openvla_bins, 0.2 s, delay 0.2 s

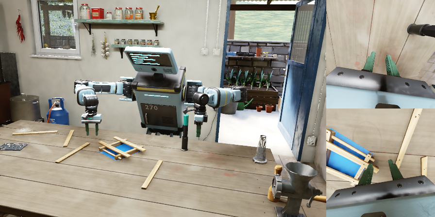R -438 155 1569, -3 96 27, -100 -1 -7, 44. L 204 146 1466, -2 96 26, 24 -25 94, 30. Base. Camera 691, 3 -96 -26

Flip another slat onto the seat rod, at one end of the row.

100 137 123 127 153 134 102 128 128 128 128 128 128 70 128 128 128
